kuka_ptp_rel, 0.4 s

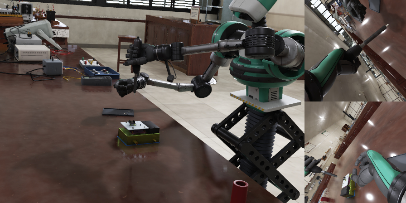R joints 15 26 2 94 100 -44 25, 582 -193 146, 19 98 2, 97 -19 -13, 2, tips 17 35 106, 18 60 108, 6 43 74, -10 41 65, -21 39 59. L joints 114 32 -110 101 3 -23 9, 656 -41 299, 99 -8 -10, 9 98 15, 0, tips 35 -64 103, 20 -39 66, 5 -38 66, -9 -34 62, -22 -32 59. Torso joints 211. Base. Camera 1105 1400 540, -37 -89 -26, -93 36 8

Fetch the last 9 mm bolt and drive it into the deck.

R: PTP_REL {A1 -6.68, A2 7.29, A3 -3.20, A4 13.36, A5 -29.87, A6 10.68, A7 31.31}
L: PTP_REL {A1 -8.37, A2 10.42, A3 3.43, A4 2.42, A5 -9.24, A6 5.33, A7 -0.52}
